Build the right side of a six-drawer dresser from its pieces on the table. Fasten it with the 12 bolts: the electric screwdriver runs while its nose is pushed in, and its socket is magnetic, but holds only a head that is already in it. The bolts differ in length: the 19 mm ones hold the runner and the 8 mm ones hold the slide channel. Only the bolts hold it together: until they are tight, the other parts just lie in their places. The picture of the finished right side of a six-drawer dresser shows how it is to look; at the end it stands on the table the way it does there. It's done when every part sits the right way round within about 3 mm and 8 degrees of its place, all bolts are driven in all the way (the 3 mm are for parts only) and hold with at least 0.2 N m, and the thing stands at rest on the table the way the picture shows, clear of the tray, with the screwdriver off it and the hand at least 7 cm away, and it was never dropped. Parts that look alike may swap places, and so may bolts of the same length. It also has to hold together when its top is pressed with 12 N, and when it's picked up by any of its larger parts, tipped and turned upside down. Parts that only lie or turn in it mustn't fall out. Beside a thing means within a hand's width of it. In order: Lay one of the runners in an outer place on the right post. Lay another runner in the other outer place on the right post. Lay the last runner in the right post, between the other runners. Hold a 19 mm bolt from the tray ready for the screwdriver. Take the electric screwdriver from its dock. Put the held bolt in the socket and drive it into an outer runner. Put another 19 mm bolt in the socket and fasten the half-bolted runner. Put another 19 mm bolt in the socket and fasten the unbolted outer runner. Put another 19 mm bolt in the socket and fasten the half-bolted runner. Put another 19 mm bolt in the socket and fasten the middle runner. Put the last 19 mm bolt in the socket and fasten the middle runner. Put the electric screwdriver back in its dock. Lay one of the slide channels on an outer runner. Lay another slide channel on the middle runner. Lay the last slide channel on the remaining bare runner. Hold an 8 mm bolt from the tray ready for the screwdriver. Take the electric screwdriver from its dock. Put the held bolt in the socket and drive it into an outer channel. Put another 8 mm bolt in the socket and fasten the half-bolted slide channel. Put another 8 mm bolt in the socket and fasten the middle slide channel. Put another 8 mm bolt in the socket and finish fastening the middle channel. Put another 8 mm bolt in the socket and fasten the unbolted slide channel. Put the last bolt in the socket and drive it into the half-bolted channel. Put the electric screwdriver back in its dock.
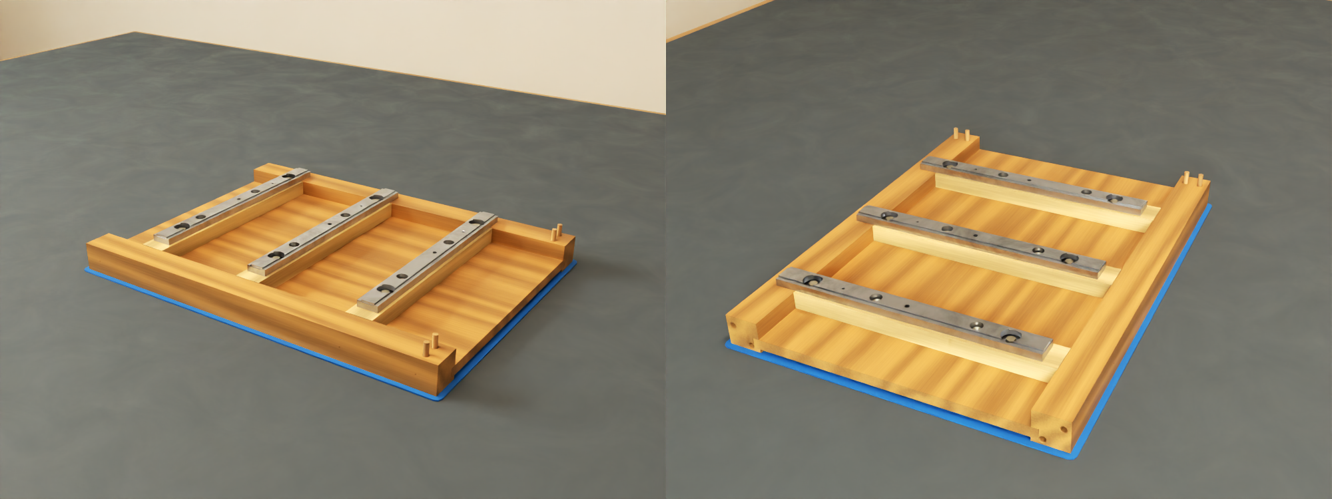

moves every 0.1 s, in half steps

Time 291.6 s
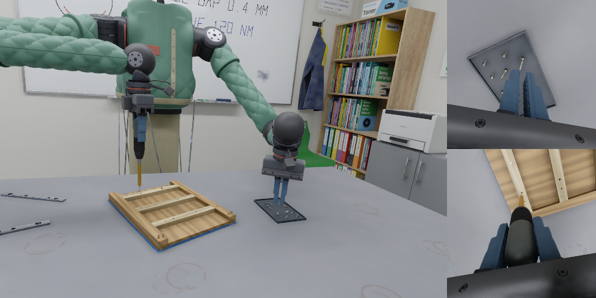C513 R446543443500600500556500417031e319483445 L549580434500600504405499530008e565548555

hold
hold
hold
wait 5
R501496502
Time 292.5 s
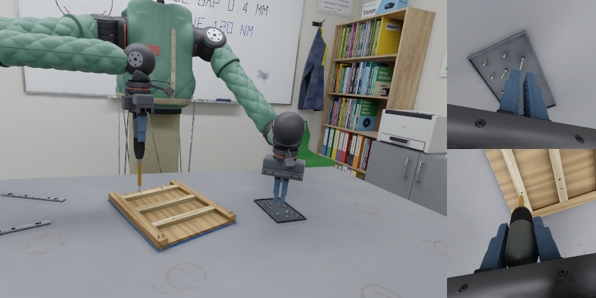C513 R446543443500600500556500417031e319483445 L549580434500600504405499530008e565548555

R505498502
R506500504
R504500505
R502500504
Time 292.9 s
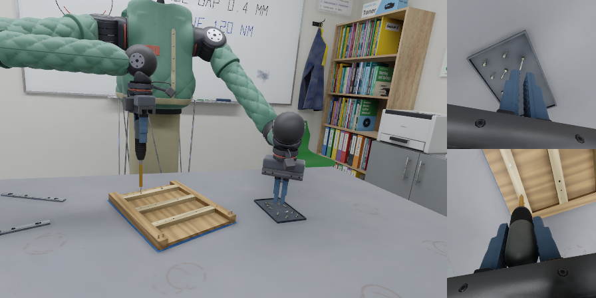C513 R447544443500600500556500417031e320483445 L549580434500600504405499530008e565548555

R499500503
R499502503
R501502502
R501502502
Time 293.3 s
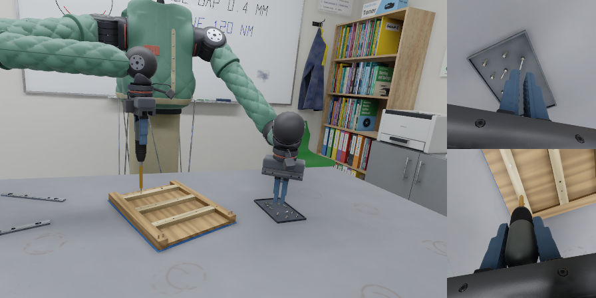C513 R447545443500600500556500417031e320484445 L549580434500600504405499530008e565548555

R499502503
R498504501
R498504501
R499502503
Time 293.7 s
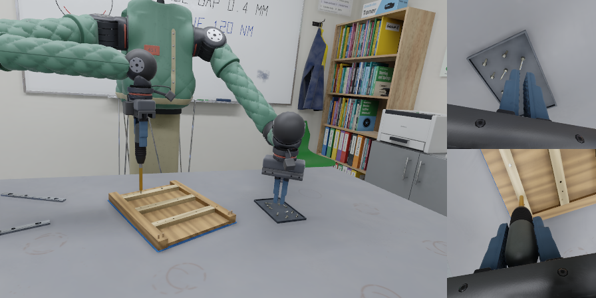C513 R447547443500600500556500417031e320484445 L549580434500600504405499530008e565548555

R499502503
hold
R502500504
hold
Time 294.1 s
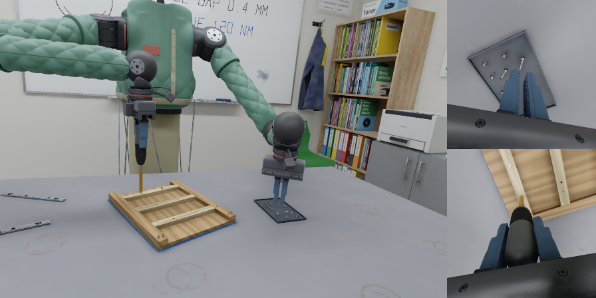C513 R447548443500600500556500417031e320485445 L549580434500600504405499530008e565548555

R499500503
hold
R498500501
R500498500
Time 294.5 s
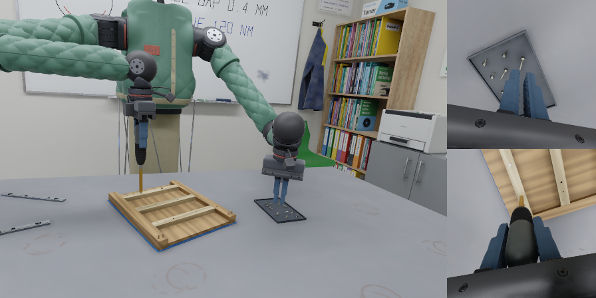C513 R447548443500600500556500417031e320485445 L549580434500600504405499530008e565548555

hold
R499498503
hold
hold
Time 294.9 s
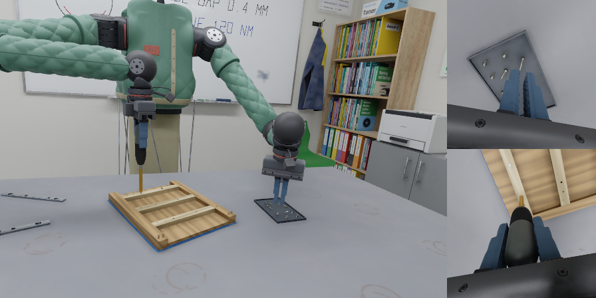C513 R447548443500600500556500417031e320485445 L549580434500600504405499530008e565548555

hold
hold
Re506566517
hold
hold
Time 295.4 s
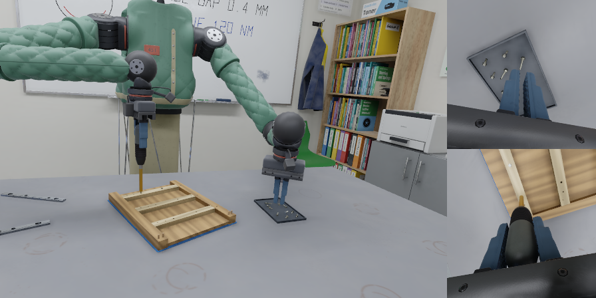C513 R447548443500600500556500417031e320493448 L549580434500600504405499530008e565548555

hold
R501496502
hold
hold
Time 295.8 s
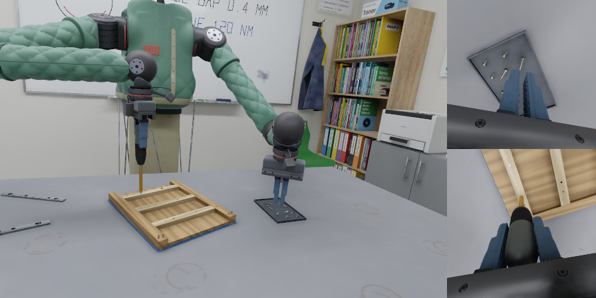C513 R447548443500600500556500417031e320493448 L549580434500600504405499530008e565548555

hold
R499498503
hold
hold
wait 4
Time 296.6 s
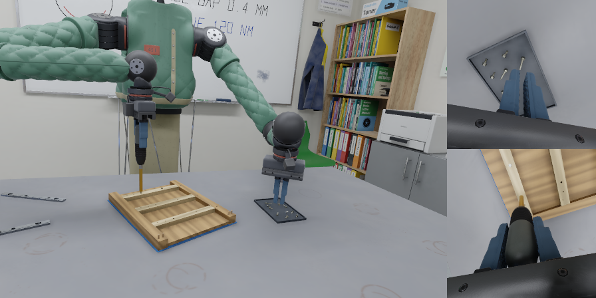C513 R447548443500600500556500417031e320493448 L549580434500600504405499530008e565548555

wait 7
R501500502
R501502502
R499504503
R499506503
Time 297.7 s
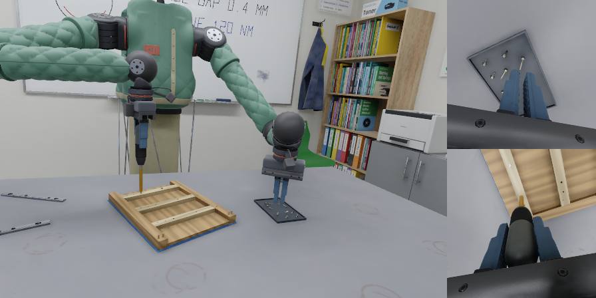C513 R447548443500600500556500417031e320493448 L549580434500600504405499530008e565548555

hold
hold
hold
hold
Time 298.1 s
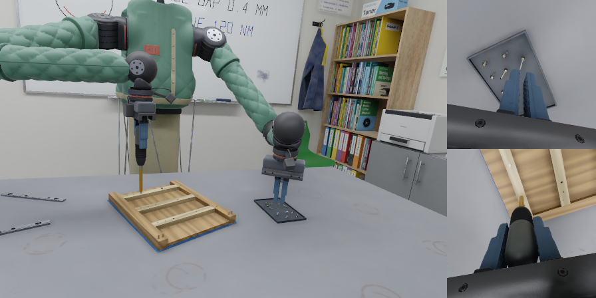C513 R447548443500600500556500417031e320493448 L549580434500600504405499530008e565548555

hold
R499504503
R499506503
hold
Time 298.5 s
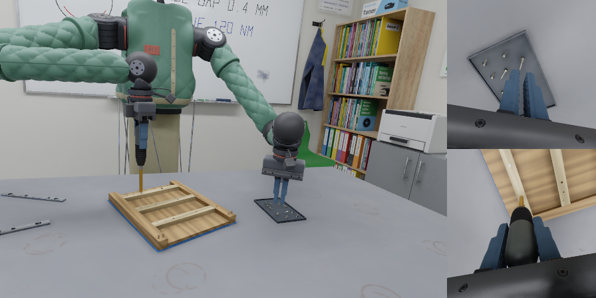C513 R447548443500600500556500417031e320493448 L549580434500600504405499530008e565548555

R499506503
hold
R499506503
hold
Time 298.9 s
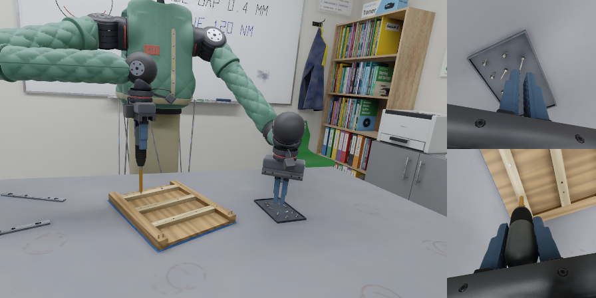C513 R447549443500600500556500417031e320493448 L549580434500600504405499530008e565548555

R499506503
R499508503
hold
hold
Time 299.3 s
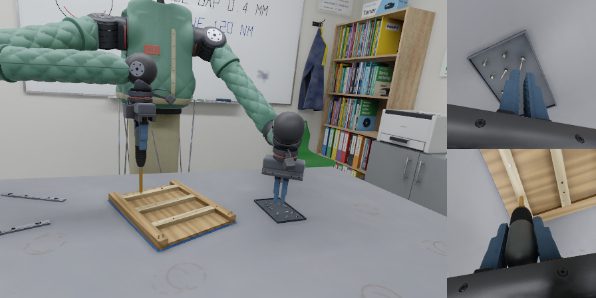C513 R447549443500600500556500417031e320493448 L549580434500600504405499530008e565548555

hold
hold
R499506503
R499508503
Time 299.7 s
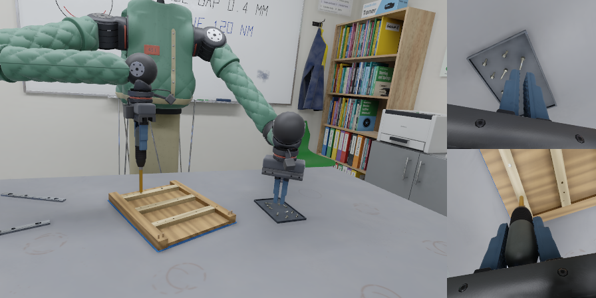C513 R447549443500600500556500417031e320494448 L549580434500600504405499530008e565548555

hold
hold
hold
hold
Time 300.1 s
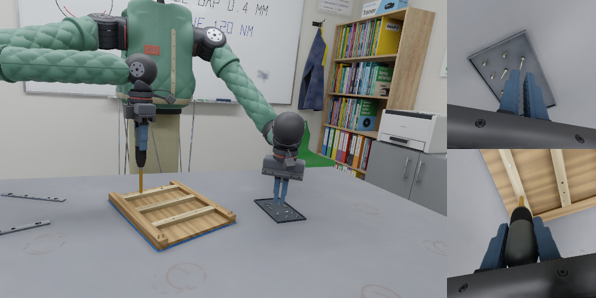C513 R447549443500600500556500417031e321494448 L549580434500600504405499530008e565548555

hold
R499508503
hold
hold
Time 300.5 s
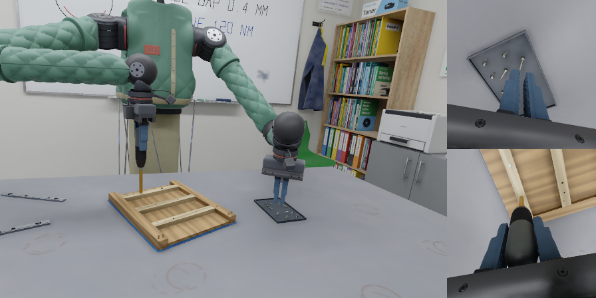C513 R447550443500600500556500417031e321494448 L549580434500600504405499530008e565548555

hold
hold
hold
hold
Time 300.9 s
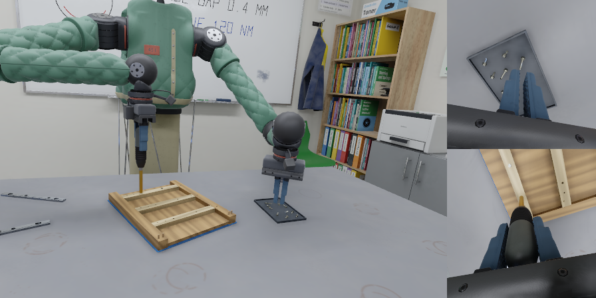C513 R447550443500600500556500417031e321494448 L549580434500600504405499530008e565548555

R499508503
hold
hold
hold
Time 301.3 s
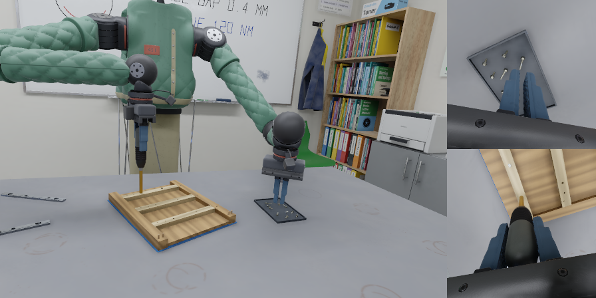C513 R447550443500600500556500417031e321494448 L549580434500600504405499530008e565548555

hold
hold
hold
R499508503
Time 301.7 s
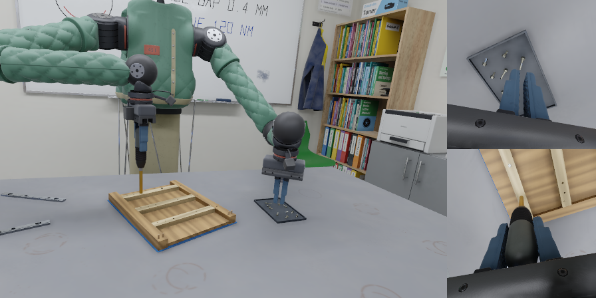C513 R447550443500600500556500417031e321494448 L549580434500600504405499530008e565548555

hold
hold
hold
hold
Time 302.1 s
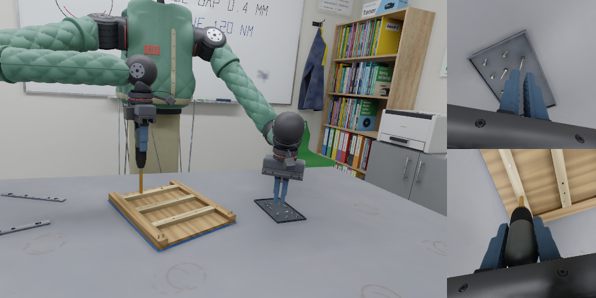C513 R447550443500600500557500418031e321494448 L549580434500600504405499530008e565548555

hold
hold
hold
hold
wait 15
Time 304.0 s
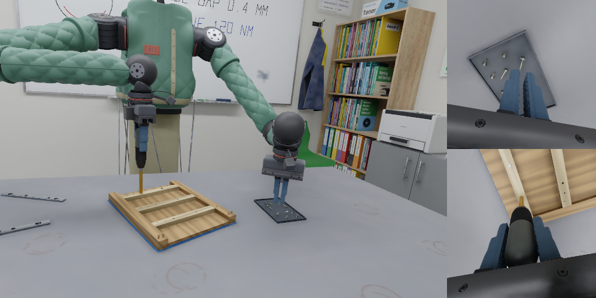C513 R447550443500600500556500417031e321494448 L549580434500600504405499530008e565548555

hold
hold
hold
hold
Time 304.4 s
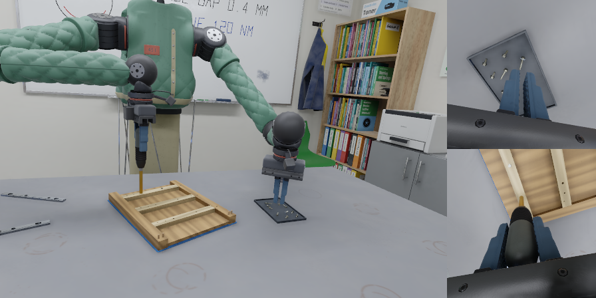C513 R447550443500600500556500417031e321494448 L549580434500600504405499530008e565548555

hold
hold
hold
hold
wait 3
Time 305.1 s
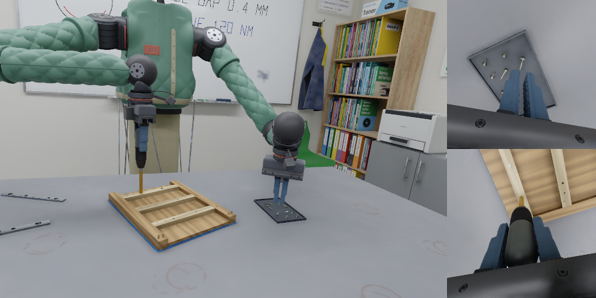C513 R447550443500600500556500417031e321494448 L549580434500600504405499530008e565548555

hold
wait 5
L499498503
L501512502500506500500
L500530500500510500500
